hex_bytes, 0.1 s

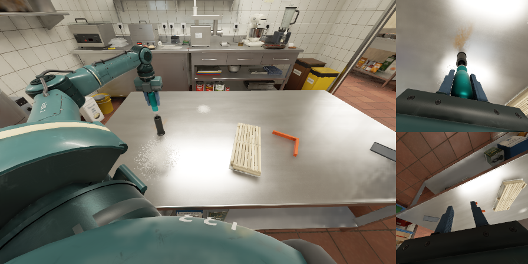R 492 254 63, 9 91 41, -97 0 22, 40. L -219 330 582, 0 100 1, 100 0 5, 35. Base. Head 38 42. Camera 534, 0 67 74, 100 0 0

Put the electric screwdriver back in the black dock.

800800800800800800A2E8037FD83A800800800FFF800800800800800
